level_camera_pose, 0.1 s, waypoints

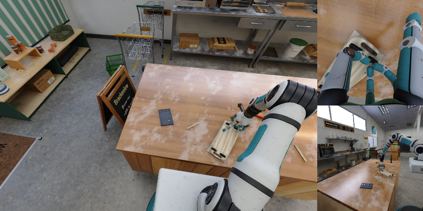R 549 859 494, -4 100 3, 62 5 -78, 13, tips 0 -15 132, 108 -35 134, 9 12 132, -8 12 132, -110 -35 132. Base. Camera 900, 0 78 62, 100 0 0
R637715374496600503562505422013t500500500i500500500m500500500r500500500l500500500 B500500500

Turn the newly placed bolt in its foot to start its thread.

R637713374497600503600503494017t500499500i504499496m501502500r499502501l498499498 B500501500
